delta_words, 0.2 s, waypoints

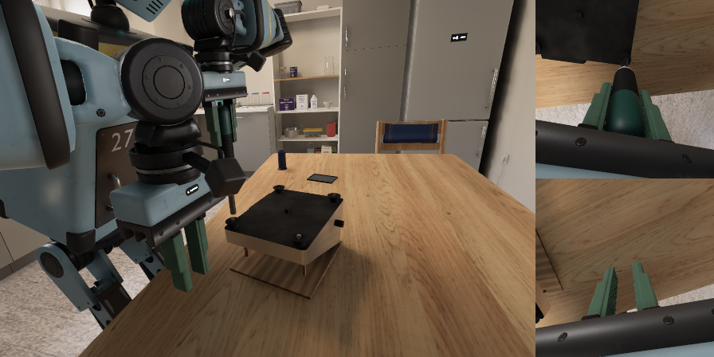R -104 203 261, 0 100 0, -44 0 -90, 20. L -93 98 525, 0 100 0, -59 0 -81, 33. Base. Camera 419, -2 34 94, 100 7 0

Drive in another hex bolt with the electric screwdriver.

R right 0 L left 2 down 4 away 2 close 10 B500500500
